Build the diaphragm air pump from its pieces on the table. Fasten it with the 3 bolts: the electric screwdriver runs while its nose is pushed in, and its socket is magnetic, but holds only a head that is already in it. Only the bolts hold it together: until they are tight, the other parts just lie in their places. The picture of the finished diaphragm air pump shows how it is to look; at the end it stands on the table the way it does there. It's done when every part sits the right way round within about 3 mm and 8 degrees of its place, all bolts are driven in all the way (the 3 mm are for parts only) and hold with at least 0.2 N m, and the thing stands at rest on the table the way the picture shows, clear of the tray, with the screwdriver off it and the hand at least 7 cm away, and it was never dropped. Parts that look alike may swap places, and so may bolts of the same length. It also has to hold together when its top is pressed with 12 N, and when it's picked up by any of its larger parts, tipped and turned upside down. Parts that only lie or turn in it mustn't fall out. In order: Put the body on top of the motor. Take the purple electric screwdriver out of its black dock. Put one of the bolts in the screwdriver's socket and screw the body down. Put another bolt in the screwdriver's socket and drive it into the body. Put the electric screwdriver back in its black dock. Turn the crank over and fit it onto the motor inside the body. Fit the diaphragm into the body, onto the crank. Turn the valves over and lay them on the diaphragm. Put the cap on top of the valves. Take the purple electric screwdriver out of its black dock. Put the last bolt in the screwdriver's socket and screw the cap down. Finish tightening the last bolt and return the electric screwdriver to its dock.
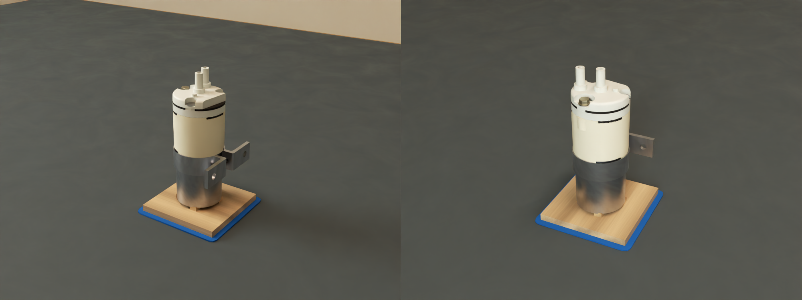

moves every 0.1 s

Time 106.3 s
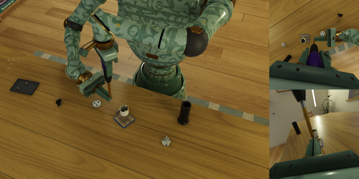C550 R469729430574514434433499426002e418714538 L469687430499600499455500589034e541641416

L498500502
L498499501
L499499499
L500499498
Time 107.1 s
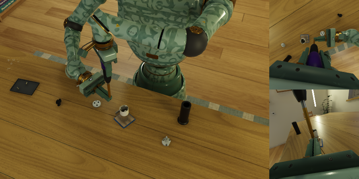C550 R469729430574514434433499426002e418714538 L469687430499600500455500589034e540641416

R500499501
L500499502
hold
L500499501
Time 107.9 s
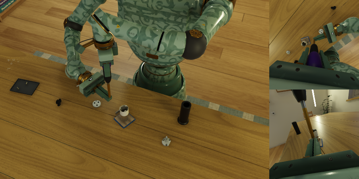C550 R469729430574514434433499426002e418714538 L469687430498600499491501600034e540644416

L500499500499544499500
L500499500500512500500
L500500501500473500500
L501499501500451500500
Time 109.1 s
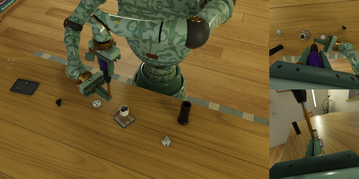C550 R469729430574514434433499426001e418714538 L469688430499600499429500570034e541633417

L500499500500515500500
hold
hold
Le502471508
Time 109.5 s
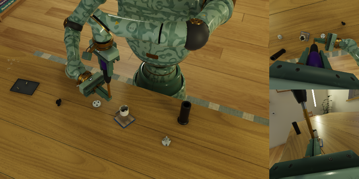C550 R469729430574514434433499426001e418714538 L469688430499600499433500575034e541635417

L501499500
hold
hold
L500498500
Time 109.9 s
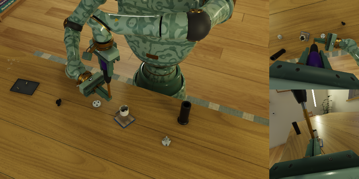C550 R469729430574514434433499426001e418714538 L469688430499600499433500574034e541628419

L500497501
hold
hold
hold
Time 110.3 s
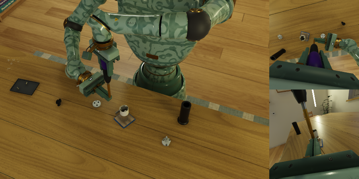C550 R469729430574514434433499426001e418714538 L469688430499600499433500574034e541628419

hold
hold
R500500500500500500540
R500500500500500500540
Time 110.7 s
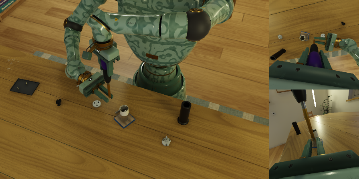C550 R469729430574514434433499426031e418714538 L469687430499600499433500574034e541628419

R501500500500500500528
hold
hold
R500499501
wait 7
L501497500
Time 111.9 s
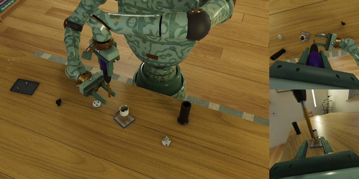C550 R469729430574514434433499426044e418714538 L469687430499600499433500574034e541628419

L503495499
L506492498
L510489496
L514487492
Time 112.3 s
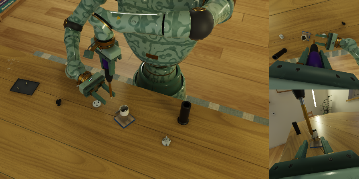C550 R469729430574514434433499426044e418714538 L471685429499600499433500575034e543626419

L518488488
L521492486
L524496483500500499500
L523501484
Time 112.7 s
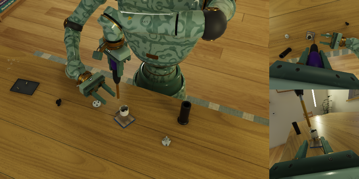C550 R469729430574514434433499426044e418714538 L480682423499600499433500574034e552624415

L519505488
L513505492
L507503495
L503502498
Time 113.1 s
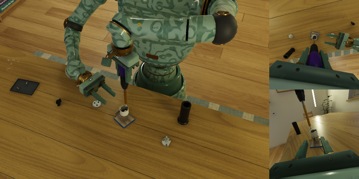C550 R469729430574514434433499426044e418714538 L486684419500600499433500574034e558626413

hold
L501499500
hold
hold
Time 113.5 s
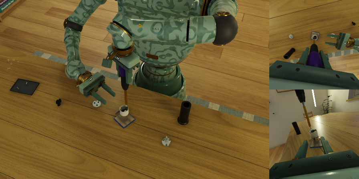C550 R469729430574514434433499426044e418714538 L486684418500600499433501574034e558626412

L500498501
hold
hold
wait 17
L500500500501500500500
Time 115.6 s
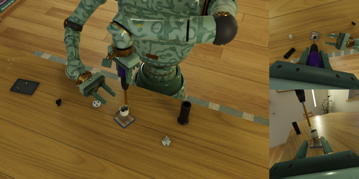C550 R469729430574514434433499426044e418714538 L486684418500600499433501574034e558626413

L500502499
L499506500500500499500
L499510501
L499511501
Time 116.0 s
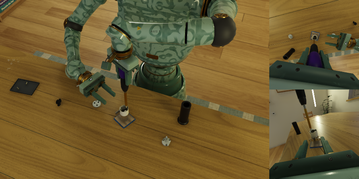C550 R469729430574514434433499426044e418714538 L485687418501600500433501574034e557628412

L501510501
L501508501
L501506501
L501504501
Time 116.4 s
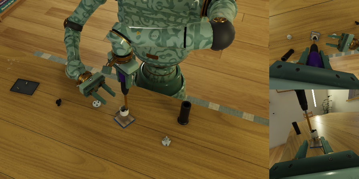C550 R469729430574514434433499426044e418714538 L486692418501600500433501574034e557630411

L501502500
L501501500
L501502501
L501502501
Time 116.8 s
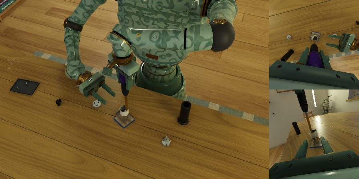C550 R469729430574514434433499426044e418714538 L486693418501600499433501574034e557631411

hold
hold
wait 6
L501500500
L502500501
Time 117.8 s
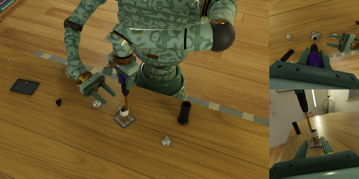C550 R469729430574514434433499426044e418714538 L486693418500600499433501574034e558631411

L502500502
L501499502
L499499502501500499500
L498499501
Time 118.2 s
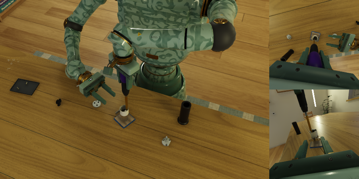C550 R469729430574514434433499426044e418714538 L486693418501600499433501574034e558631411

L498499500
L500499499
L501499499
L502499499
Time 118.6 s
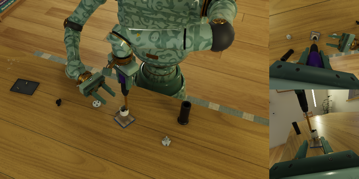C550 R469729430574514434433499426044e418714538 L486693418501600500433500574034e557631411

L502499500
L502499501
L501499502
L500499502
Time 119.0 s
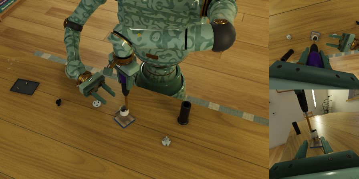C550 R469729430574514434433499426044e418714538 L486693418500600500433500574034e558631411

hold
L499499501
hold
hold
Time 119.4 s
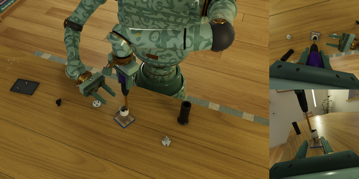C550 R469729430574514434433499426044e418714538 L486693418501600500433501574034e557631411

L501500500
L501499500
hold
hold
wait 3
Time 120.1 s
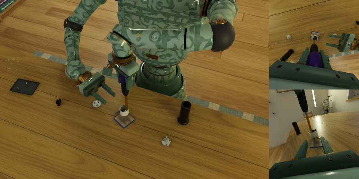C550 R469729430574514434433499426044e418714538 L486693418501600500433500574034e557631411

Le499489504
hold
L501500501
L501501501
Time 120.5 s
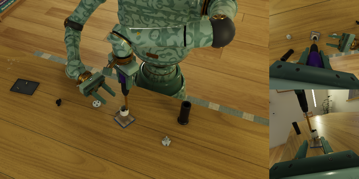C550 R469729430574514434433499425044e419714538 L486693418501600500433501574034e557628412

L500502500
L500503500
L501503501
L501503501
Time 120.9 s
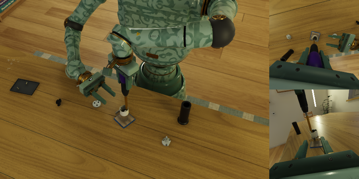C550 R469729430574514434433499426044e419714538 L486693418501600500433501574034e557629412

hold
hold
hold
hold
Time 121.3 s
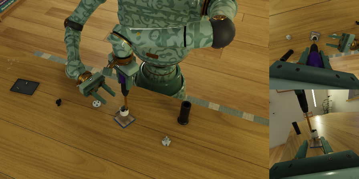C550 R469729430574514434433499426044e419714538 L486693418500600499433500574034e557629412

hold
L501502501
L501501500
L502498500
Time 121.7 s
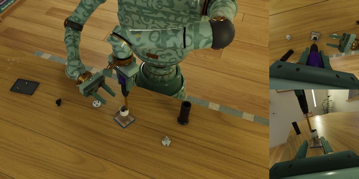C550 R469729430574514434433499426044e419714538 L486694418501600500433501574034e557629412

L503497501
L503498502
L502499503
L499500503
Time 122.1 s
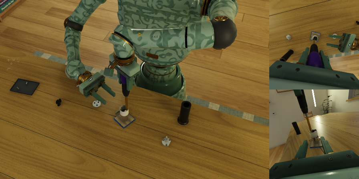C550 R469729430574514434433499426044e419714538 L486694418500600499433500574034e558629412

L498500502
L498500501
L499499499
L501499498
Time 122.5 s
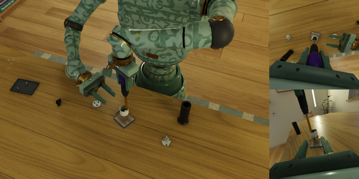C550 R469729430574514434433499426044e419714538 L486695418501600500433501574034e557629412

L502499499
L503499500
L503499501
L503500503
